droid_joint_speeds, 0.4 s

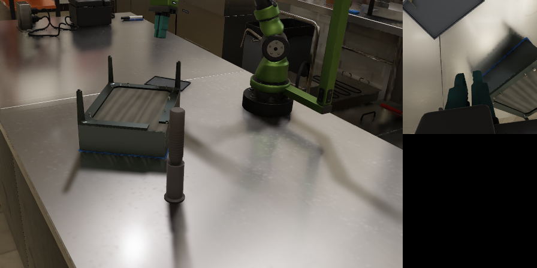R joints 36 19 -30 97 2 89 63, 252 -310 196, 23 22 -95, -28 95 15, 10. Camera 977 1098 604, -49 -75 -44, -85 52 5

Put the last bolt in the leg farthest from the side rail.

[0.74, 0.48, 0.18, 0.01, 0.65, -0.02, -1.28, 0.89]
